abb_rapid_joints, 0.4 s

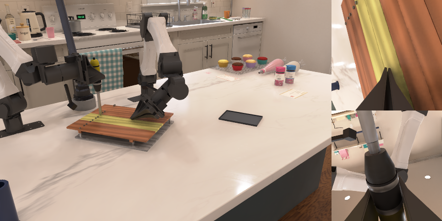R joints 33 -21 155 -48 29 4, 227 -10 949, -8 100 3, -100 -8 1, 31. L joints 20 30 97 45 38 9, 353 44 814, -20 -76 -61, 16 59 -79, 2. Camera 1176 -420 1209, -75 55 -37, 60 80 -3
T_ROB_R: MoveAbsJ [33.4,-21.2,155.5,-47.7,29.0,3.6], vmax, fine, tool0;
T_ROB_R: g_MoveTo 31.5;
T_ROB_L: MoveAbsJ [20.3,30.3,97.1,45.3,38.3,9.2], vmax, fine, tool0;
T_ROB_L: g_MoveTo 1.7;

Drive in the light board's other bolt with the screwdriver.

T_ROB_R: MoveAbsJ [33.4,-21.2,155.5,-47.8,29.1,3.7], vmax, fine, tool0;
T_ROB_R: g_MoveTo 21.5;
